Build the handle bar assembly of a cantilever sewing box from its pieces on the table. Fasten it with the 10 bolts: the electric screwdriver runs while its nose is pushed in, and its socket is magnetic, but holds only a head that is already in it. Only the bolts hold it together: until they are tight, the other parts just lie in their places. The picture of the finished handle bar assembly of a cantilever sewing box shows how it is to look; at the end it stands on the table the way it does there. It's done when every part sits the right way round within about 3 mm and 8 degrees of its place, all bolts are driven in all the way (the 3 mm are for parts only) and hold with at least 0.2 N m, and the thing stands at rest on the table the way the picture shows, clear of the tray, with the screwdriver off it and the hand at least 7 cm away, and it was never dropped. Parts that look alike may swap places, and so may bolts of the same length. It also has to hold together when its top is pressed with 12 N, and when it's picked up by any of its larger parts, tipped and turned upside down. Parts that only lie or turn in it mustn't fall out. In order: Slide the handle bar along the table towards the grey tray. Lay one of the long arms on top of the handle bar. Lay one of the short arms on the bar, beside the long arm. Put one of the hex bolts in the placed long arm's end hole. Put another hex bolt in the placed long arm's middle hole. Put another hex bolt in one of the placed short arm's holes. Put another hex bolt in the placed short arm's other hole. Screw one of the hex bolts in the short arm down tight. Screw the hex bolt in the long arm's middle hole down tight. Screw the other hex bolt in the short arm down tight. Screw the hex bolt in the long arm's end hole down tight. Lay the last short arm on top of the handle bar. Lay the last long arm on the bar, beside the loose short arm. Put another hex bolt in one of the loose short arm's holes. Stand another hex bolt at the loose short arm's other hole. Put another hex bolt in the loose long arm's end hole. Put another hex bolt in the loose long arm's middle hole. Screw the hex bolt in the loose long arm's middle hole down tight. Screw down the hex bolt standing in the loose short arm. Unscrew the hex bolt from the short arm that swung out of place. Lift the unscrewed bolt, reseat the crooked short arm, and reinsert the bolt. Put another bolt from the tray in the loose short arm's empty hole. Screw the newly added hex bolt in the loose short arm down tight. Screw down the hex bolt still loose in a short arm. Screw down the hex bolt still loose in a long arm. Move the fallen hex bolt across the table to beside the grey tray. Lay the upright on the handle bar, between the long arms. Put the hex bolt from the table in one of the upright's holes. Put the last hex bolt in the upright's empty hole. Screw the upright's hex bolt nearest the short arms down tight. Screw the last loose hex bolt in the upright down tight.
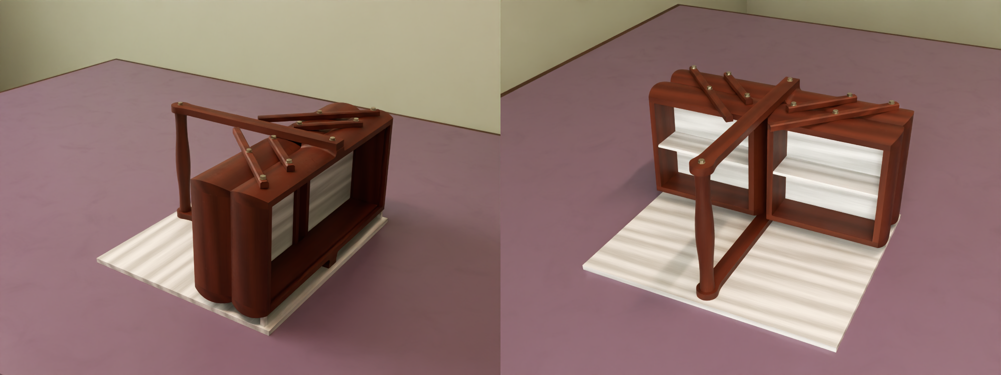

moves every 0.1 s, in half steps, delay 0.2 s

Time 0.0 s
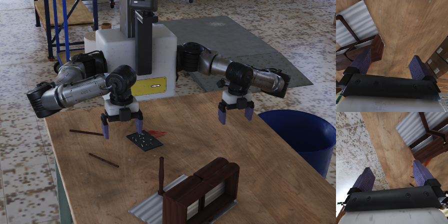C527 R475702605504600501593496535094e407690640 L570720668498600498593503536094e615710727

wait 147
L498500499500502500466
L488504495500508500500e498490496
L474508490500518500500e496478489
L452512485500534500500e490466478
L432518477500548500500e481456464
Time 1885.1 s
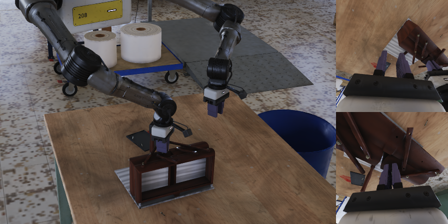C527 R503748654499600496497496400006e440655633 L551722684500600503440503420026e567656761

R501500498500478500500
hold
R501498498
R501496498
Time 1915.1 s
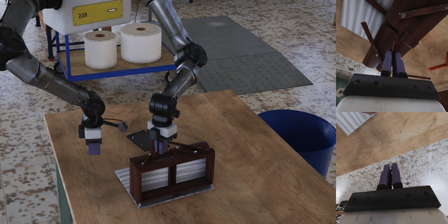C527 R446734625500600496516496401006e387634609 L502740646497600501584503446007e528685724

L499498502500474500500
L499500502500486500500
L500500500500494500500
L500500500
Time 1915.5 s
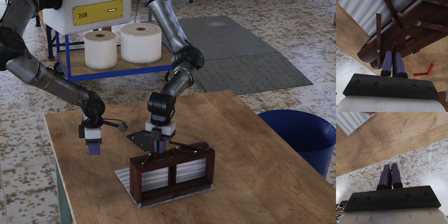C527 R446734625500600496516496401006e387634609 L502740646497600500595503470007e526687725

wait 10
L500502500
L500512500
L498524499
L498530499
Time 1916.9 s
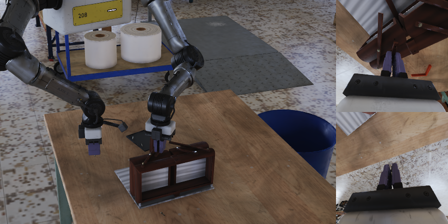C527 R446734625500600496516496401006e387634609 L502741646497600500595503470007e526688725

L501528498
L500520500
L500512500
L500508500
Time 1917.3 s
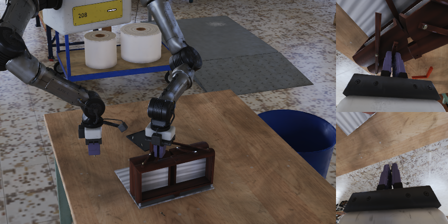C527 R446734625500600496516496401006e387634609 L502746646497600500595503470007e524689724

L500506500
hold
hold
hold
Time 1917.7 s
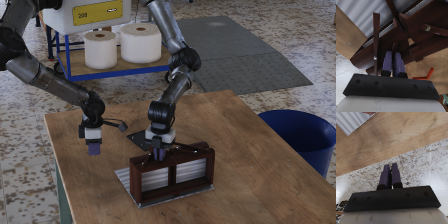C527 R446734625500600496516496401006e387634609 L502748646497600500595503470007e524689724

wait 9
L500502500500500500514
L500502500500500500513
hold
hold
hold
hold
hold
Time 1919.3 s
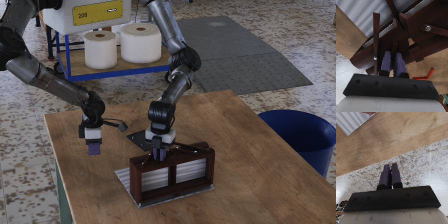C527 R446734625500600496516496401006e387634609 L502748646497600500595503470020e524689725

hold
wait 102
R507500504 L500492500
R520498510 L500480500
R541498520 L500462503
